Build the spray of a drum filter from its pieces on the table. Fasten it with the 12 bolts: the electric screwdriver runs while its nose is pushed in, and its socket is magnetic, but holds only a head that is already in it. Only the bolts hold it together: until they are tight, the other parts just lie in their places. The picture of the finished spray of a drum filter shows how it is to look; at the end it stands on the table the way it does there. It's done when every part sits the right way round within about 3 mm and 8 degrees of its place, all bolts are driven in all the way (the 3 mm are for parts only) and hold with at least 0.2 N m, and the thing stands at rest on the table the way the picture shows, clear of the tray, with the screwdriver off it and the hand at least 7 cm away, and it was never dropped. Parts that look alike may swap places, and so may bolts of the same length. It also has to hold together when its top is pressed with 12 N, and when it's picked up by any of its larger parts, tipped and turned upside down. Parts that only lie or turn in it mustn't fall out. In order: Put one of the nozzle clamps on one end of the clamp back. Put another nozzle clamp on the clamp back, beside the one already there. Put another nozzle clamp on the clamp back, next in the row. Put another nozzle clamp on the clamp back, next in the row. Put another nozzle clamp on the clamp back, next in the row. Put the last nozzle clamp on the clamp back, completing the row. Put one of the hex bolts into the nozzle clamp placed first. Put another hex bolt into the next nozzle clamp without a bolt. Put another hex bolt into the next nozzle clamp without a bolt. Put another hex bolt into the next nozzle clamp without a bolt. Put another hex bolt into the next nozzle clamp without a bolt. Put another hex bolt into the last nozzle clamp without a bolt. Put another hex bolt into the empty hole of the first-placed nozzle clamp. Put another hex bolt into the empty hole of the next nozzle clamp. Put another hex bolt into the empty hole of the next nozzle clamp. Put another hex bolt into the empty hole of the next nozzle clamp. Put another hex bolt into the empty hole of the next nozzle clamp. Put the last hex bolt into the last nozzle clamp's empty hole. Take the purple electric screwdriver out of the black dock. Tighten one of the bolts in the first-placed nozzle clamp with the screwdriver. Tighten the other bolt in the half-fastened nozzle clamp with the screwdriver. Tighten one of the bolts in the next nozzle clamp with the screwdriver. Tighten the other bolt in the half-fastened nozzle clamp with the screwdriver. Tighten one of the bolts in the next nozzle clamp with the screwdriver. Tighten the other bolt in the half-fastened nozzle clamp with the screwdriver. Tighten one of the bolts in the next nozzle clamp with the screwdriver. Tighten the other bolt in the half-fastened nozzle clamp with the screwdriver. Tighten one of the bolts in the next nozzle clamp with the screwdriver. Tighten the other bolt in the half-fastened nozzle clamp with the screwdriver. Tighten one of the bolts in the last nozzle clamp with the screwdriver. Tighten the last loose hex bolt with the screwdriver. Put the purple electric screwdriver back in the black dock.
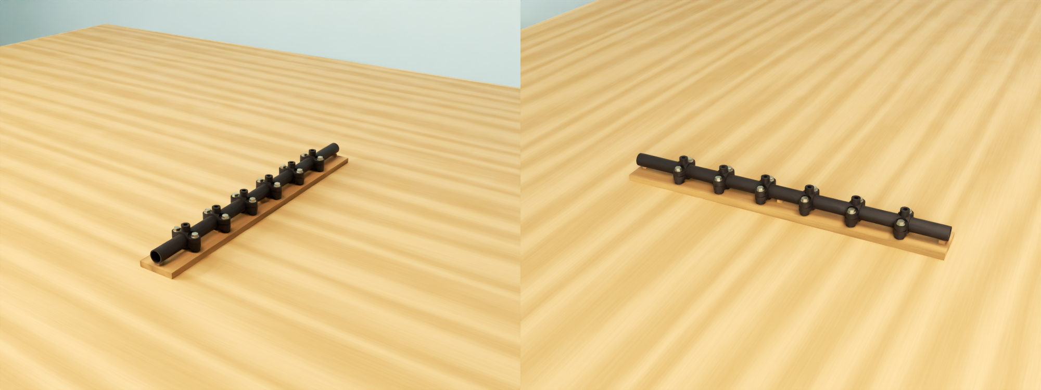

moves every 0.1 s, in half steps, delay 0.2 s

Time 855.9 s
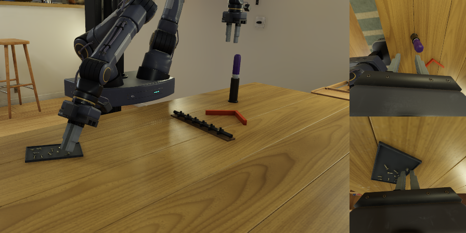C518 R433598460473587458584499446011e474502544 L568534640499600500559501420039e509461689

R497500502500484500500
R495498504500480500500
R495498504500480500500
R497502502500492500500
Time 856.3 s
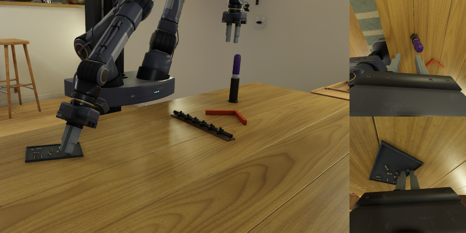C518 R433598460477587455589500454011e469498542 L568534640499600500559501420039e509461689

R502504503499508498500
R502504503
R501504502500504500500
R498502501
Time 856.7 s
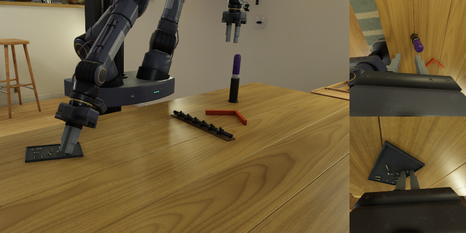C518 R433599460478586455589499455011e468497542 L568534640499600500560501420039e509461689

hold
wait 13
R498500501502500499489
hold
hold
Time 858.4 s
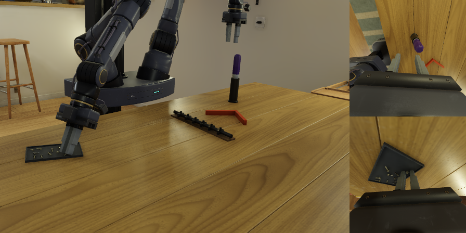C518 R433600460477587455589499454011e469498542 L568534640499600500559501420039e509461689

hold
hold
hold
hold
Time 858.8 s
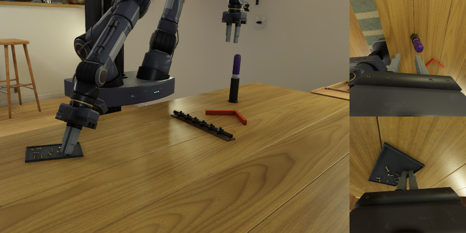C518 R433600461478587456589499454006e468498542 L568534640499600500559501420039e509461689

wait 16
R498494501
R501486502
R504478505
R510472510
R527464522506504498500
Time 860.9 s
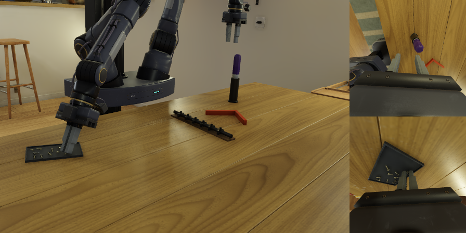C518 R433598461478587456589499454006e469496543 L568534640499600500559501420039e509461689

R545460536513506495500e536492543
R560468544520508490500
R571480549527512486500
R571488551530512487500
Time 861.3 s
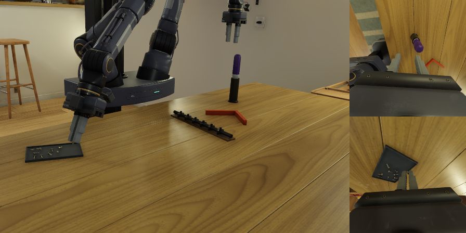C518 R441590466479590462587500451006e474494551 L568534640499600500559501420039e509460689

R569490553530512484500
R566492552529514482500e501498504
R569492553531514481500
R569494553529512482500
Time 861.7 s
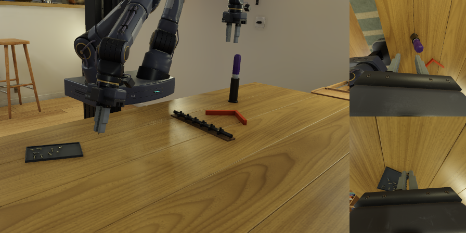C518 R457588478488598485582502443006e476493555 L568534640499600500559501420039e509461689

R570496554529512482500
R571500551530512479500e497504492
R571502549528512478500
R569502550527512479500
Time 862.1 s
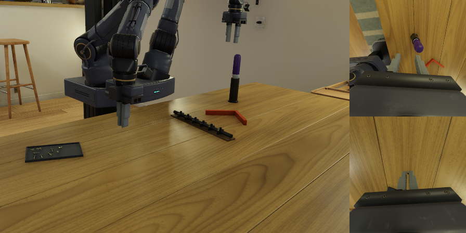C518 R472587489500600507577505436006e476492554 L568534640499600500559501420039e509461689

R569502550527514479500
R569502553527514479500
R569500553526512478500e498504491
R569498553524512476500
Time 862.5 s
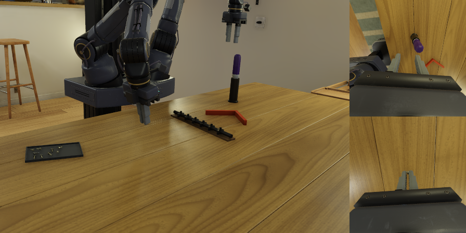C518 R488588500517595527571507430006e474493552 L568534640499600500559501420039e509461689

R569498553524512476500
R569500553524514476500
R569504553524512476500e504512492
R570508554524512476500
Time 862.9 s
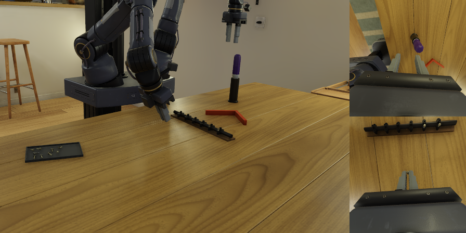C518 R504587512536584542566509425006e473493551 L568534640499600500559501420039e509460689

R572510553522512476500
R563512548515510481500
R549516540510506490500e518518506
R534514527
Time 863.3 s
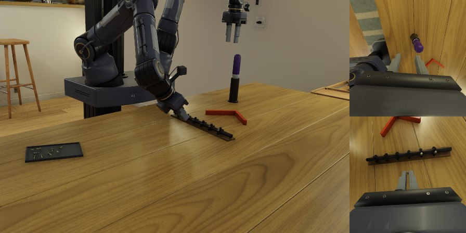C518 R520590524554568551561511421006e475496549 L568534640499600500559501420039e509460689

R521510517500502497500
R509504508
hold
hold
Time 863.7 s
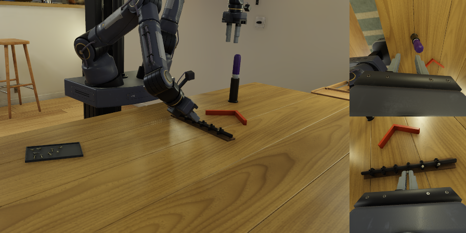C518 R527593529557564551559511420006e477498551 L568534640499600500559501420039e509461689

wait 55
R502500503
R504500505
R506500508
R508502507
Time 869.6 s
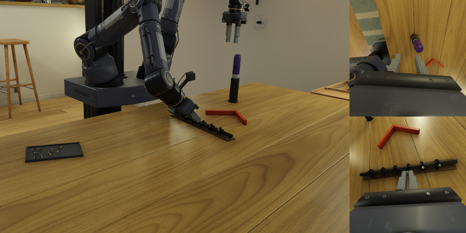C518 R528593529557564551559511420006e478498551 L568534640499600500559501420039e509461689

R508502507
R505502506
R505504506
R504504505
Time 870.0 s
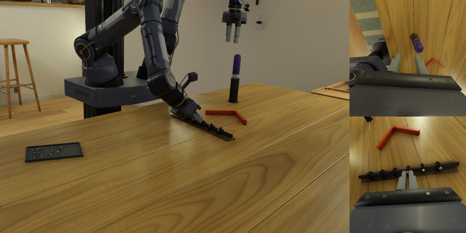C518 R530594531557564551559511420006e478499552 L568534640499600500559501420039e509461689

R501504502
R500504500
R500504500
R498504501
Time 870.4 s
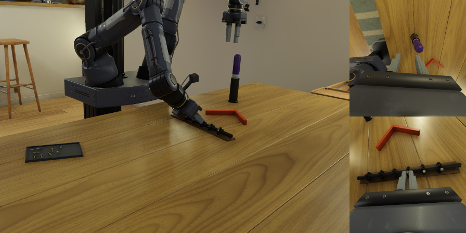C518 R530595531557564551559511420006e479500552 L568534640499600500559501420039e509461689

R498504501
hold
hold
hold
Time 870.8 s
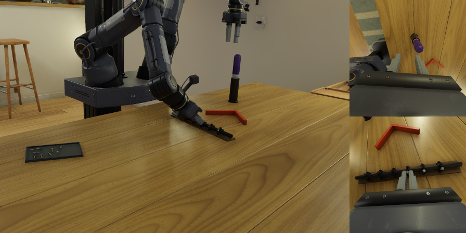C518 R531596531557564551559511420006e479500551 L568534640499600500559501420039e509461689

hold
hold
hold
hold
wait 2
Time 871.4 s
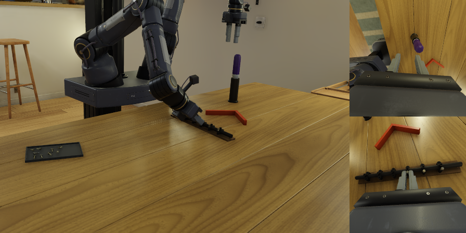C518 R531596531557564551559511420006e479500551 L568534640499600500559501420039e509461689

hold
R498500501
R498502501
R498504501
R498504501
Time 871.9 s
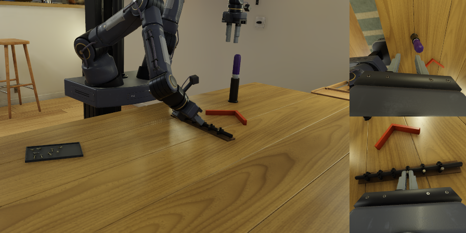C518 R531596531557564551559511420006e479500551 L568534640499600500559501420039e509461689

hold
hold
hold
hold
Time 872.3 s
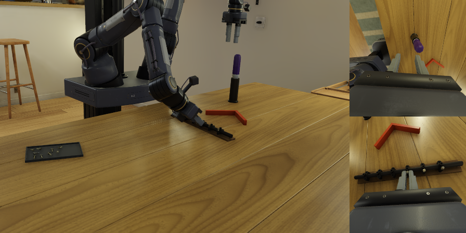C518 R530597531557564551559511420006e479501551 L568534640499600500559501420039e509461689

hold
hold
hold
hold
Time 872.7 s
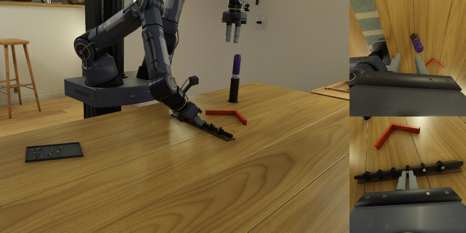C518 R530597531557564551559511420006e479501551 L568534640499600500559501420039e509461689

hold
hold
hold
hold
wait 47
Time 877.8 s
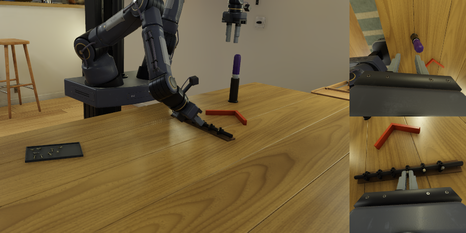C518 R530597531557564551559511420006e479501551 L568534640499600500559501420039e509461689

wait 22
R498500501500500500514
R498500501500500500505
hold
hold
hold
R498494501
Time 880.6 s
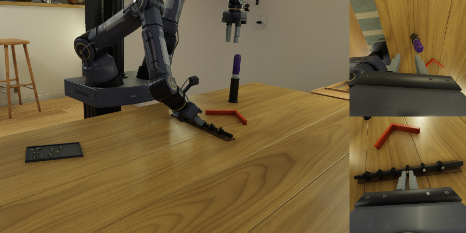C518 R530597531557564551559511420011e479501551 L568534640499600500559501420039e509461689

R497488500
R496480498
R495476497
R487474493
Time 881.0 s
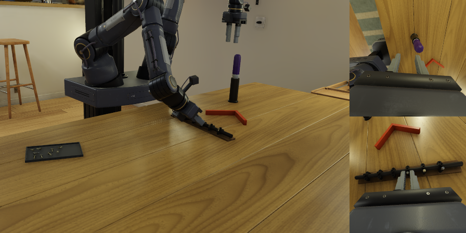C518 R530595531557564551559511420011e479499551 L568534640499600500559501420039e509461689

R473474485498500501500e490484503
R451480473493506508500
R429488461490512513500
R417494456488516520500e485472509
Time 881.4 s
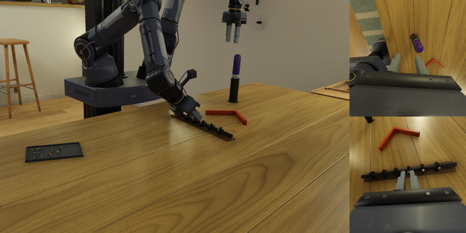C518 R526590529557565550558511420011e476495552 L568534640499600500559501420039e509461689

R418498457486518524500
R424498461484520525500
R421500458483520526500
R424498461485520527500e503488520
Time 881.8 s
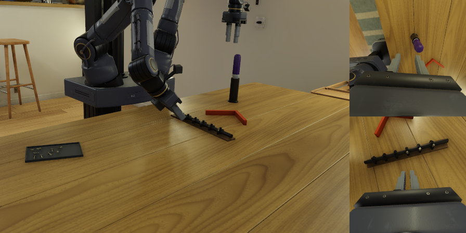C518 R509589519551578535545510412011e472488555 L568534640499600500559501420039e509461689

R421496458487520528500
R424498458489520529500
R424500458491520527500
R424500458491520527500e518514506
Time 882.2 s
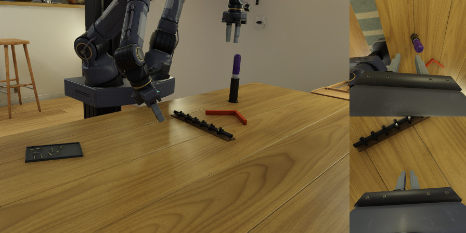C518 R492589510538590519529508405011e472486559 L568534640499600500560501420039e509461689

R421498458491520530500
R422498459493520531500
R422500459495520529500
R420502456496520531500
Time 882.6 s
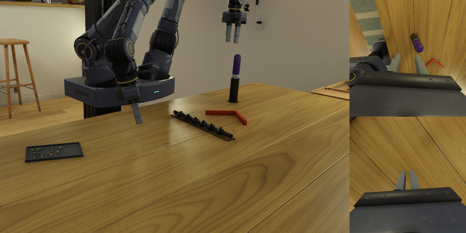C518 R475588500520598509513506401011e476489559 L568534640499600500559501420039e509461689

R421502458496520531500e521544478
R420502456498520530500
R420500456499520531500
R418500457501522530500
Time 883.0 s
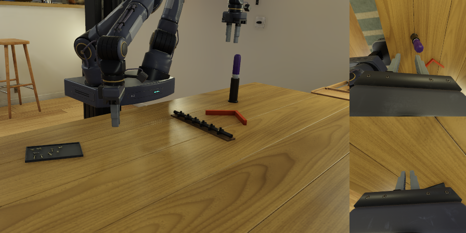C518 R458589491498600505496505400011e479497554 L568534640499600500559501420039e509461689

R421500458501522530500e502558458
R420502459503520530500
R420504459505520529500
R420506459505520529500
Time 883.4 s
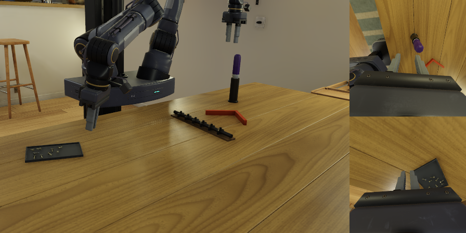C518 R440589481476597508478503402011e479509545 L568534640499600500559501420039e509461689

R417508456507518528500
R425512459504514522500e460562442
R435518465503510513500
R453518476501504507500
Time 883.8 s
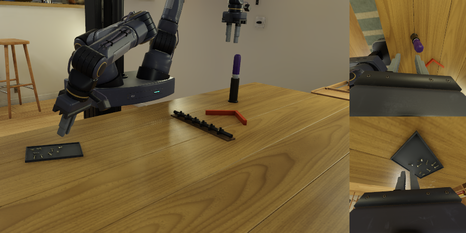C518 R423591471458589517464501407011e472522532 L568534640499600500559501420039e509461689

R473512488500502503500
R489506496
hold
R498498501
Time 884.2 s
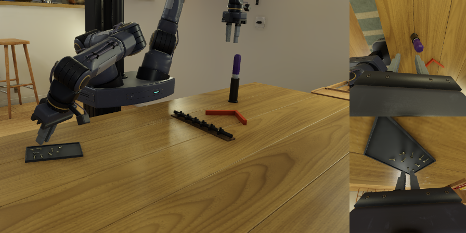C518 R414594467454587520460501408011e466527527 L568534640499600500559501420039e509461689

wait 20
R497500502
R494502505500498500500
R492506506
R492508506
